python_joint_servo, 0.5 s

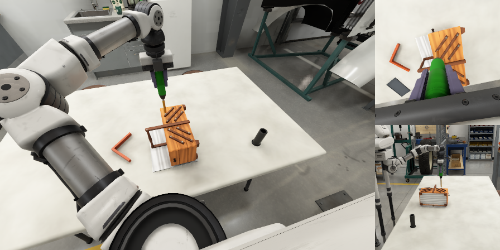R joints -42 113 83 89 67 97 -48, 764 -54 339, 0 0 -100, -2 -100 0, 32. Torso joints 640. Base. Head -16 49. Camera 245 -21 669, 63 -18 -76, -27 -96 0
arm.servo_j([-0.735, 1.973, 1.448, 1.549, 1.169, 1.689, -0.845])
arm.gripper.move(0.032)
torso.move(0.640)
base.move(0.000, 0.000, 0.000)
head.move(-0.277, 0.857)

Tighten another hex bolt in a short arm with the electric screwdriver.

arm.servo_j([-0.739, 1.980, 1.441, 1.549, 1.162, 1.696, -0.844])
arm.gripper.move(0.023)
head.move(-0.276, 0.857)
